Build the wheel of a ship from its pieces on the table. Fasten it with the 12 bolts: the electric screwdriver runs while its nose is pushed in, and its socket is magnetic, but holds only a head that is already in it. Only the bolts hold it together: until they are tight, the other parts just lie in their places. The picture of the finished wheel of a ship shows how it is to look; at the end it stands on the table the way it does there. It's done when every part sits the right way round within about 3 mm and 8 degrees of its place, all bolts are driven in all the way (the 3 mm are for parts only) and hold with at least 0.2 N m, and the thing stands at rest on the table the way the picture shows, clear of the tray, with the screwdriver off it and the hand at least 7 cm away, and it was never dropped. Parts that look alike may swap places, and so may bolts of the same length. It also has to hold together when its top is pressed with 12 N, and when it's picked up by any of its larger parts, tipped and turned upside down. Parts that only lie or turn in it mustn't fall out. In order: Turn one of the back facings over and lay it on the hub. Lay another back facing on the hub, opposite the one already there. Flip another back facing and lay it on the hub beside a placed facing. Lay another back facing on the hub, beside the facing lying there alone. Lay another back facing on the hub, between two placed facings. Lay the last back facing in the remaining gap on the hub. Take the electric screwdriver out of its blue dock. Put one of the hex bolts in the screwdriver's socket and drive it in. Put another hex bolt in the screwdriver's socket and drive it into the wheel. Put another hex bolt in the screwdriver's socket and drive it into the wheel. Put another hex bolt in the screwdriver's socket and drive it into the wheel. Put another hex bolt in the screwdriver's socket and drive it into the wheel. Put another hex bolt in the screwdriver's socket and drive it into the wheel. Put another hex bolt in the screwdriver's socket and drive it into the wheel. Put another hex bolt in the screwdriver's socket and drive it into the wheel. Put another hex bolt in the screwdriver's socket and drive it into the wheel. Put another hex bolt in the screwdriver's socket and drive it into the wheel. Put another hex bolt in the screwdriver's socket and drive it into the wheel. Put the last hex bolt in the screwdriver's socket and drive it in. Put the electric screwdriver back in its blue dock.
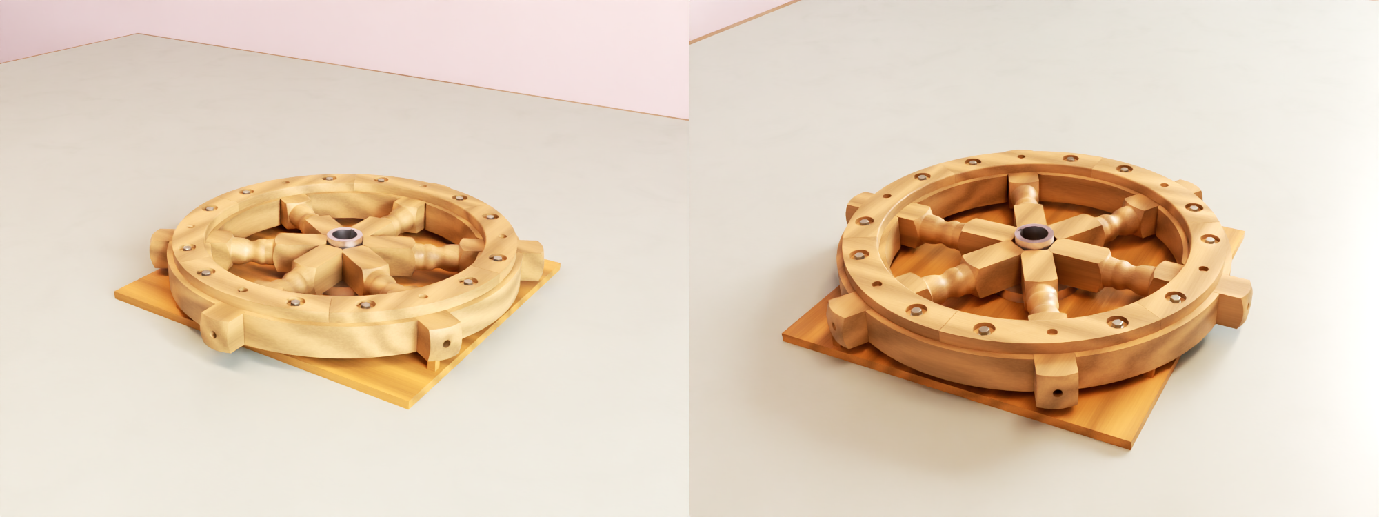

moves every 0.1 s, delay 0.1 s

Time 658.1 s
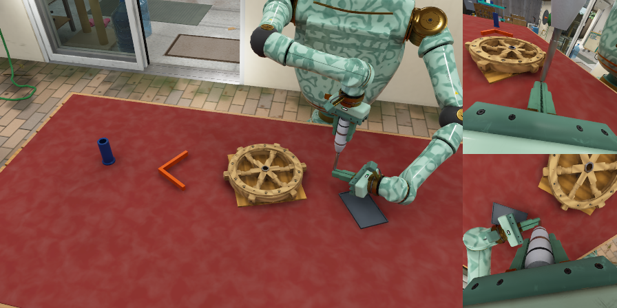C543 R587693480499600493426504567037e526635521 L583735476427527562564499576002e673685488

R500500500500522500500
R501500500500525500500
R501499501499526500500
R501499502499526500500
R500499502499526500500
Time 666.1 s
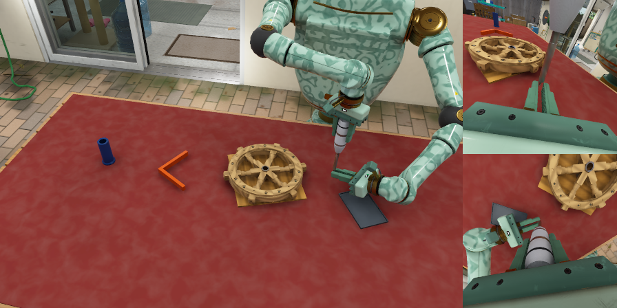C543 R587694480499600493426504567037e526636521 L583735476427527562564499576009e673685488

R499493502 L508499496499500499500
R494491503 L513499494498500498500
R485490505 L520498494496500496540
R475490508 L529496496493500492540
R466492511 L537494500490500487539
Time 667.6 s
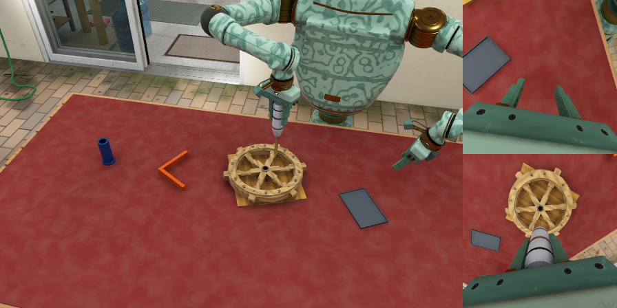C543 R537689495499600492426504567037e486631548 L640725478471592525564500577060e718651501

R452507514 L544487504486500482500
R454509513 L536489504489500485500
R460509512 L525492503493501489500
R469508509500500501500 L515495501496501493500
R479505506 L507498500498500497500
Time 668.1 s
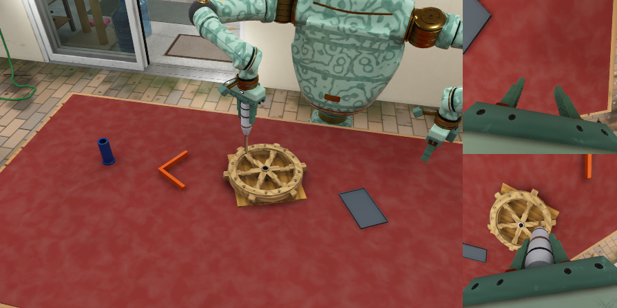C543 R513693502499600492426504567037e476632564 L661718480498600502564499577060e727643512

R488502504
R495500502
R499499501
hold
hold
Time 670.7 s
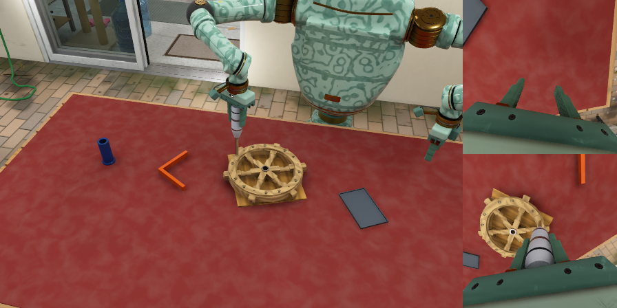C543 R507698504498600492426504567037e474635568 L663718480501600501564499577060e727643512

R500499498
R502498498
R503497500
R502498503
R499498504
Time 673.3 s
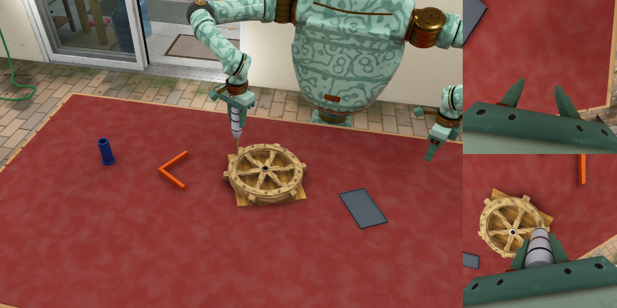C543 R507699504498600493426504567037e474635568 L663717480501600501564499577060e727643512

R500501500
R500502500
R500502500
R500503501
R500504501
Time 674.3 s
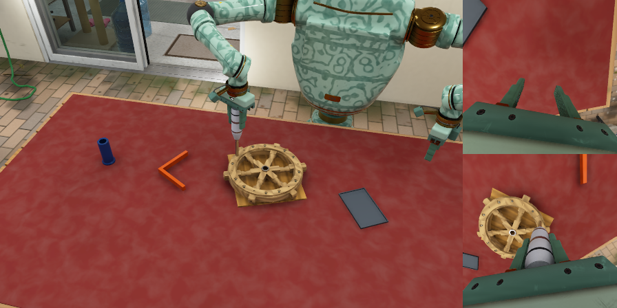C543 R507700504498600492426504567037e474636568 L663718480501600500564499577060e727643512

R500503501
hold
hold
hold
hold
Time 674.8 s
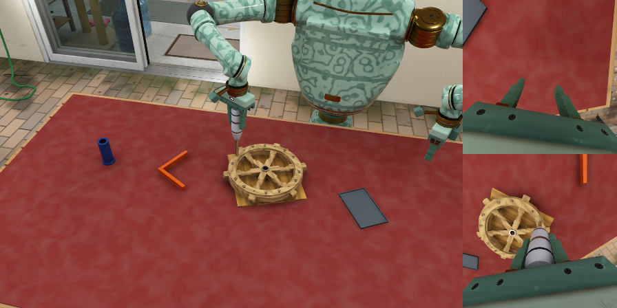C543 R507701504498600492426504567037e474636568 L663717480501600500564499577060e727643512

hold
R500503500
hold
hold
hold
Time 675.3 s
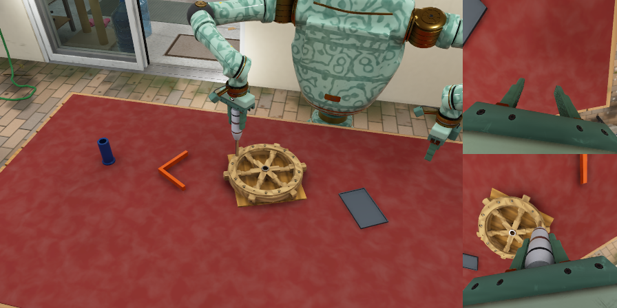C543 R507701504498600493426504567037e474636567 L663717480501600500564499577060e727643512

R500503501
hold
R500503501
hold
hold
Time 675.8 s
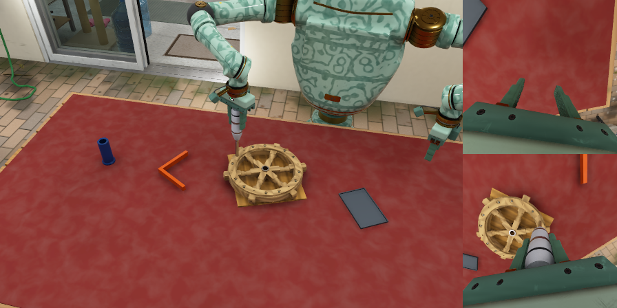C543 R507701504498600492426504567037e474636567 L663717480501600500564499577060e727643512

hold
R500503501
hold
hold
R499503501
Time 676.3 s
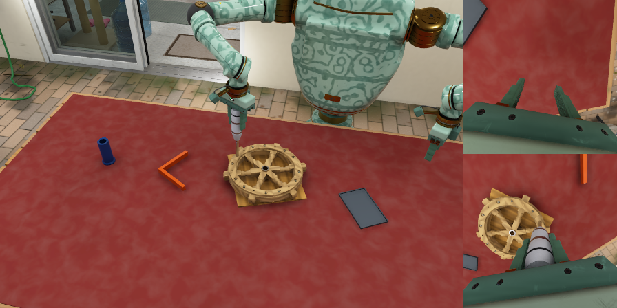C543 R507701504498600492426504567037e474636567 L663717480501600500564499577060e727643512

hold
R500503500
R500504500
hold
hold
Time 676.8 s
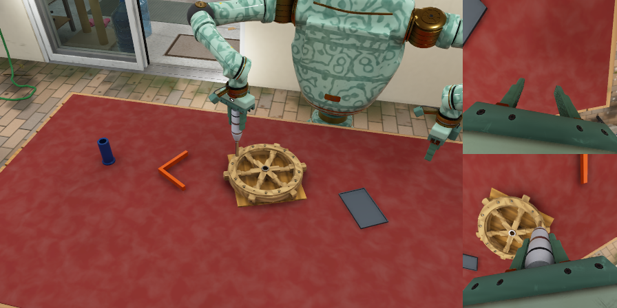C543 R507702504498600493426504567037e474636567 L663717480501600500564499577060e727643512

hold
hold
hold
hold
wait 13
R500502501500499500500
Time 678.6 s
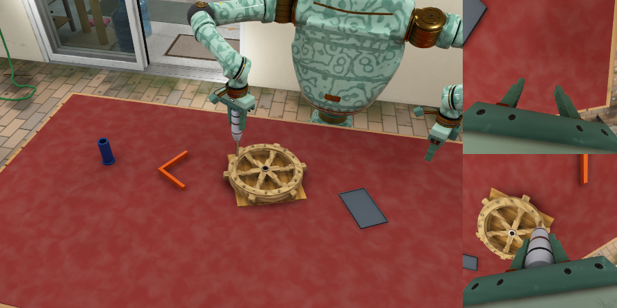C543 R507702504498600493426504567037e474636567 L663717480501600500564499577060e727643512

R501500501500498500500
R501497501500497500500
R501493500500497500500
R500493500
hold
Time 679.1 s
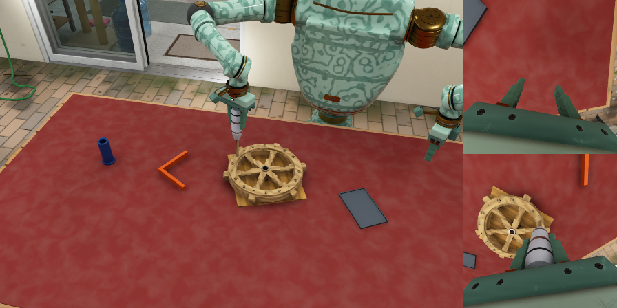C543 R507700504498600493424503564037e474636567 L663718480501600501564499577060e727643512

R501497501
hold
hold
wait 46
R500496501
R500492501
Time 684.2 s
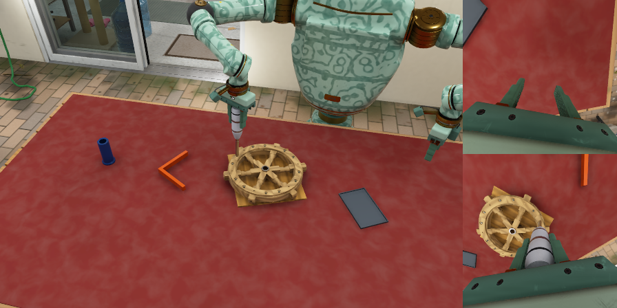C543 R507699504498600493424503564037e474635567 L663717480501600501564499577060e727643512

R500486501
R500482501
R500479501
R500480501
R500484500
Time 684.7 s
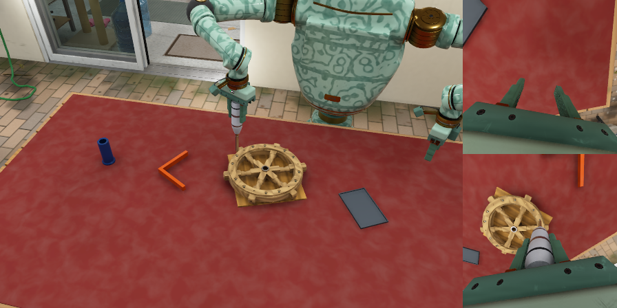C543 R507693504498600493424503564037e474632568 L663717480501600501564499577060e727643512

R500490500
hold
hold
hold
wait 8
B501497500
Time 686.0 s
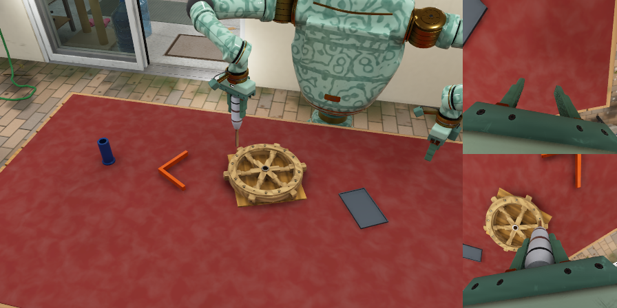C543 R507689504498600493424503564037e474630568 L663717480501600501564499577060e727643512

B502488500
R499498501 B504476500
B506464500
B508454499
B509446499
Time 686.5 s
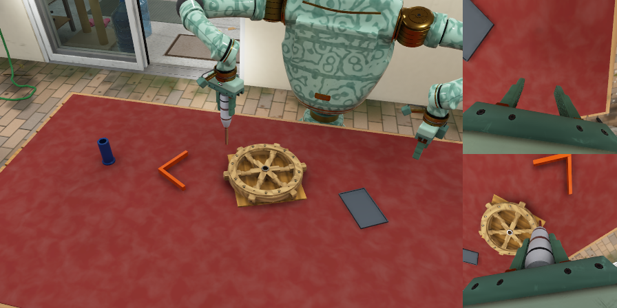C543 R495689507498600493424503564037e465630570 L651718482501600501564499577060e718643514

B510440500
B511436500
B511436499
B511438499
B510442500
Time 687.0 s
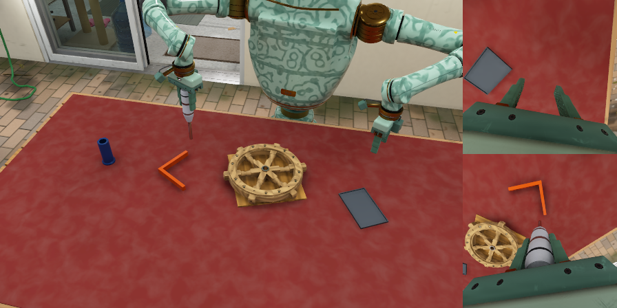C543 R463689514498600493424504565037e434630578 L619717489501600500564499577060e686643521

B509449500
B507458500
B505468500
B503480500
hold
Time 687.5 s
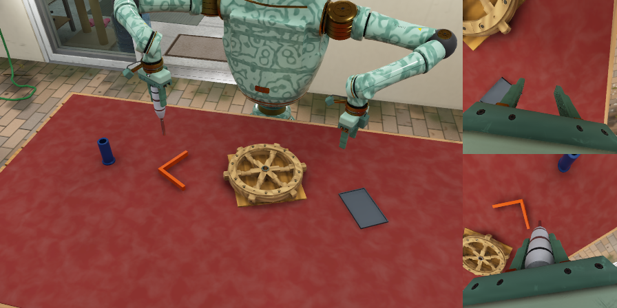C543 R440689519499600493424504565037e409630584 L596717495501600500564499577060e662643527

hold
hold
hold
hold
hold
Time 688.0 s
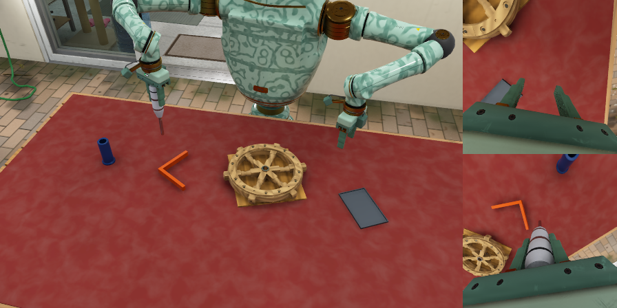C543 R440689520498600493424503565037e407630584 L596717495501600501564499577060e660643527

hold
hold
hold
hold
hold
hold
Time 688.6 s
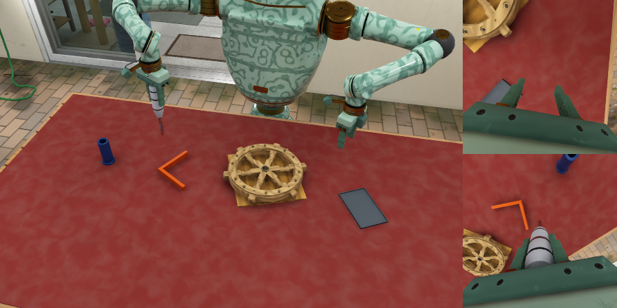C543 R440689519498600493424503565037e407630584 L596717495501600501564499577060e660643527

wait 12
R497498500500503500500
R493496499500507500500
R485495497500513500500
R477493496500520500500
R470492494500528500500
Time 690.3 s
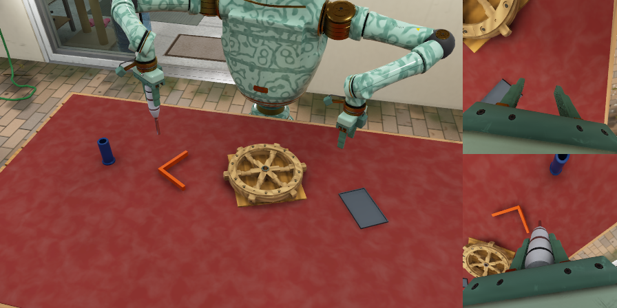C543 R435688518497600493434503575037e407630585 L596717495501600501564499577060e660643527

R465491492500533501500
R462491491500535501500
R462490490499536501500
R462490490499536500500
R461490490500536500500
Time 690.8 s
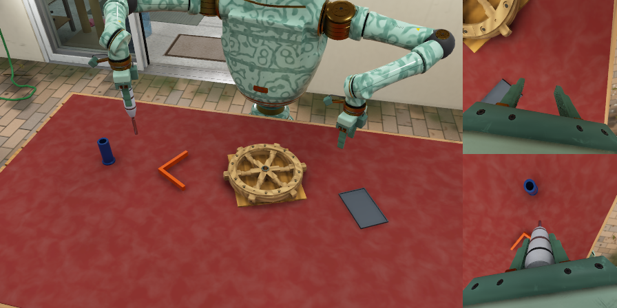C543 R416684512494600496490503599037e407630585 L596717495501600500564499577060e660643527

R461490491500536501500
R461490492500536501500
R464491492499534501500
R469492493499530501500
R476493494500523501500
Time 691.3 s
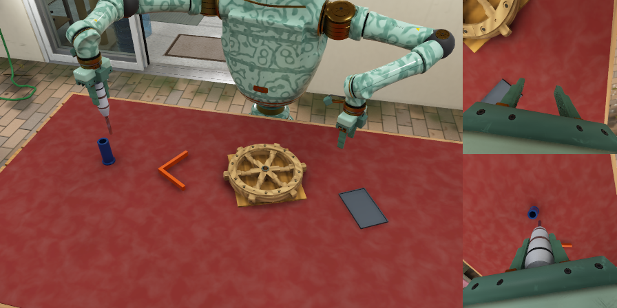C543 R395680506493600500552503586037e409629580 L596717495501600500564499577060e660643527

R484494496500515501500
R492496498500508501500
R497497499
hold
R501498500500500500500
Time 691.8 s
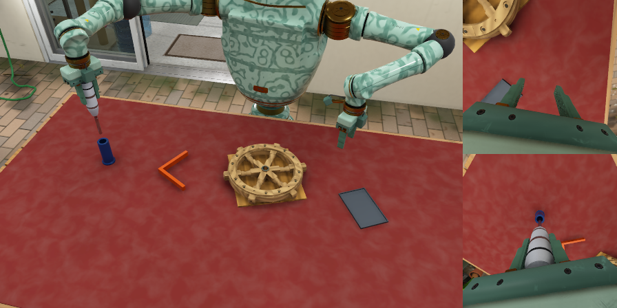C543 R389678504493600502568504574037e412629575 L596717495501600501564499577060e660643527

R501498501
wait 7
R500499500
R500501500
R500505500
R500511501
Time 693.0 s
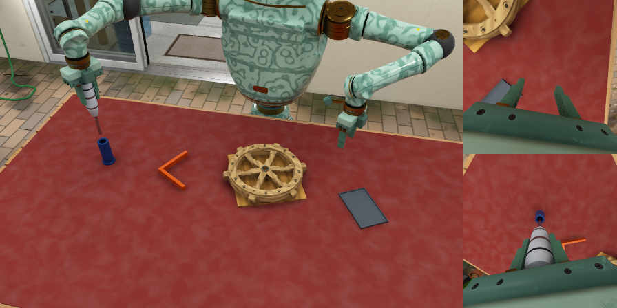C543 R389679504493600502568504574037e412629574 L596717495501600501564499577060e660643527

R499516501
R500522501
R501525501
R501527501
R501527501
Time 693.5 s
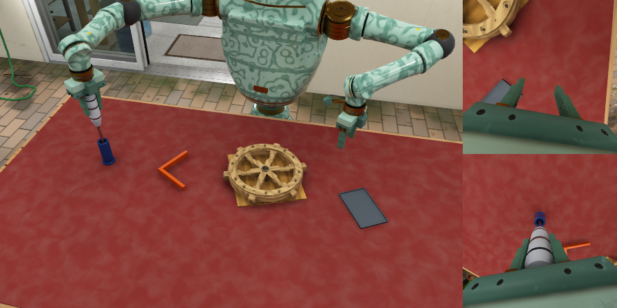C543 R389690504493600502568504574037e411634575 L596717495501600501564499577060e660643527

R500526501499500500500
R500523501
R500519501
R500516501
R500511500
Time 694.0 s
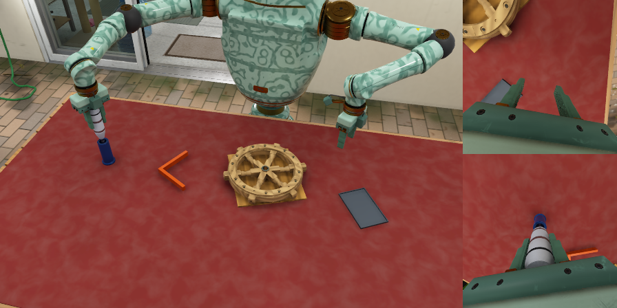C543 R388704504493600501568504574037e411641575 L596717495501600501564499577060e660643527

R500508500
R501506500
R501505501
R501502501
R500500501
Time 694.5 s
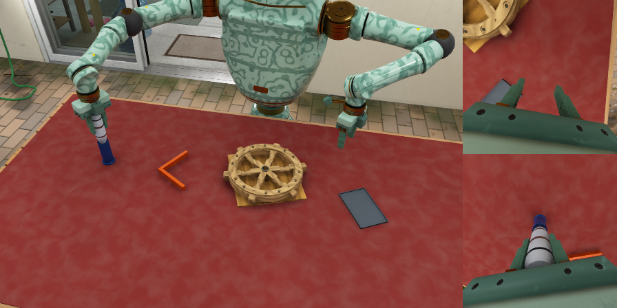C543 R389709504493600501568504574037e411644574 L596717495501600501564499577060e660643527

hold
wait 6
R500499500
hold
R501499501
R501499501
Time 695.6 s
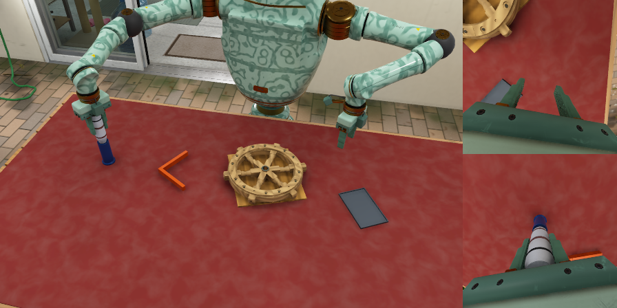C543 R388709504493600501568504574037e411645574 L596717495501600501564499577060e660643527

hold
R500501501500500499535
hold
hold
hold
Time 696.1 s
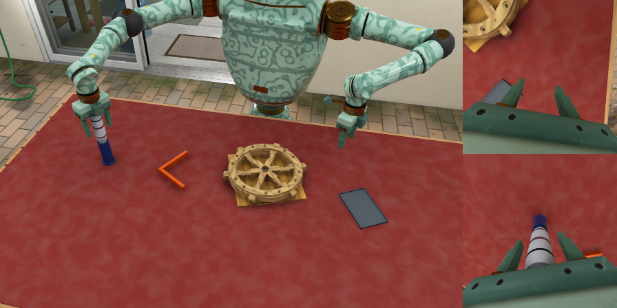C543 R388710504493600501568504574072e411645574 L596717495501600500564499577060e660643527

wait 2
R500498500
R501493500
R501485501
R501476501
R501469501
